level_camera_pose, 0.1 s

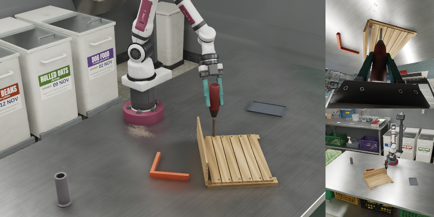R 166 786 1576, 9 87 -48, 98 0 19, 37. Camera 952, -1 45 89, 100 3 0
R542697644509587452598500519037

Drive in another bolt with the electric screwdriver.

R542697644510587452598499519000
